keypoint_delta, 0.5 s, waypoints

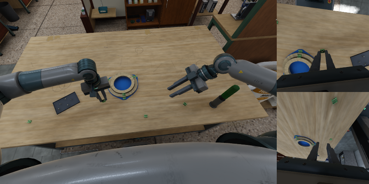R 177 550 322, -64 76 -7, 12 1 -99, 34. L -212 632 322, -1 100 -1, -93 -1 -37, 19. Camera 701, 0 86 50, 100 0 0

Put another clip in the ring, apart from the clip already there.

R500500499 L511500639517500492479500512
